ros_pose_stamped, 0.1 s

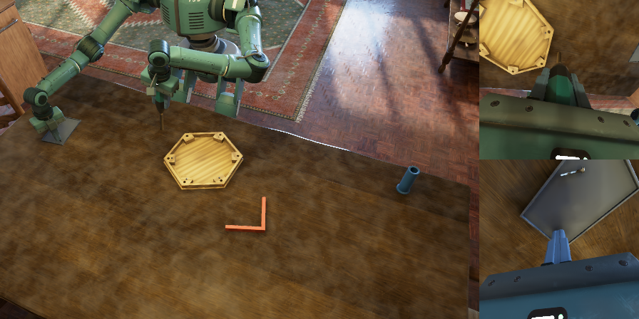R 586 -367 22, 0 0 -100, -91 41 0, 0. L 486 101 283, -5 -17 -98, 0 -98 17, 34. Base. Camera 1259 702 1111, -59 -24 -77, -38 92 0
right_pose: {position: {x: 0.5858, y: -0.3668, z: 0.0218}, orientation: {x: 0.545, y: -0.838, z: 0.001, w: 0.001}}
right_gripper: {position: 0.0000}
left_pose: {position: {x: 0.4856, y: 0.1013, z: 0.2833}, orientation: {x: 0.996, y: -0.003, z: -0.023, w: 0.087}}
left_gripper: {position: 0.0336}
base: {forward: 0.0000, left: 0.0000, turn_left: 0.000}

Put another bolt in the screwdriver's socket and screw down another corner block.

right_pose: {position: {x: 0.5782, y: -0.3667, z: 0.0188}, orientation: {x: 0.545, y: -0.838, z: -0.001, w: 0.002}}
left_pose: {position: {x: 0.4856, y: 0.1011, z: 0.2844}, orientation: {x: 0.996, y: -0.003, z: -0.023, w: 0.087}}
left_gripper: {position: 0.0000}
base: {forward: 0.0000, left: 0.0002, turn_left: 0.000}
